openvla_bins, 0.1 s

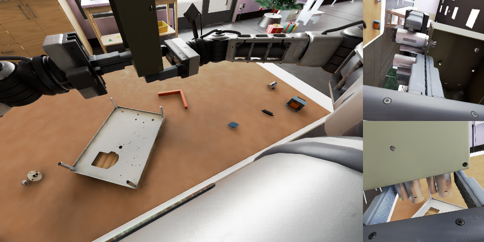R -89 -132 302, -90 35 -25, -43 -73 53, 87. L -115 -138 279, 90 -35 26, 0 -59 -81, 0. Base. Head -25 54. Camera 1239, 0 -59 -81

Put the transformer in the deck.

130 127 128 128 128 128 202 126 129 129 126 128 128 1 128 128 128 128 128
